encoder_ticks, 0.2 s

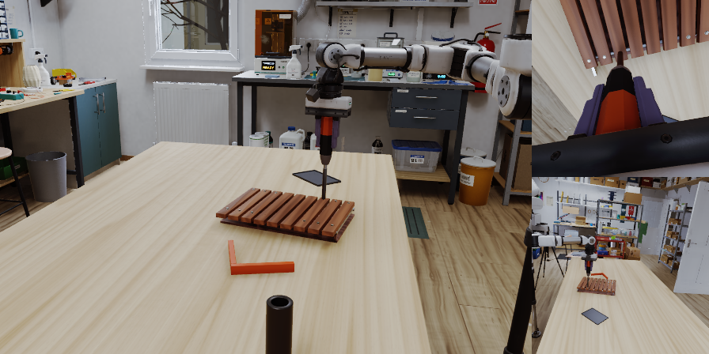R joints 88 95 -87 109 -84 92 -55, 638 -255 200, 0 1 -100, 97 -23 0, 31. Torso joints 657. Base. Camera 604 1042 494, 14 -95 -29, -99 -15 1
3044,3128,1062,3288,1090,3089,1426,31,657,0,0,2048

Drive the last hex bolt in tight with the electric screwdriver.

3045,3125,1058,3292,1084,3085,1428,0,656,0,0,2048
